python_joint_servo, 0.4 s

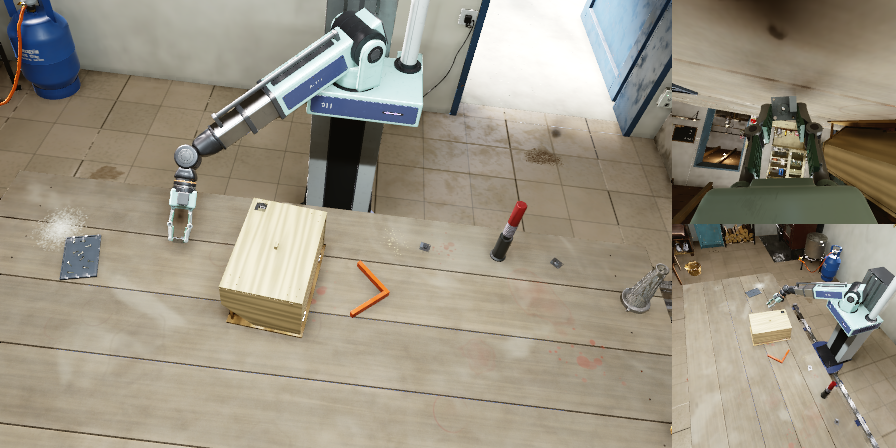R joints 53 66 72 72 56 -47 80, 557 -441 35, 76 0 -65, -17 97 -19, 30. Torso joints 695. Base. Camera 1575 2 1339, -66 0 -75, -9 99 8
arm.servo_j([0.924, 1.160, 0.072, 0.072, 0.974, -0.827, 1.390])
arm.gripper.move(0.030)
torso.move(0.695)
base.move(0.000, 0.000, 0.000)

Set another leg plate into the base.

arm.servo_j([0.860, 1.263, 0.087, 0.087, 0.520, -1.035, 1.354])
arm.gripper.move(0.020)
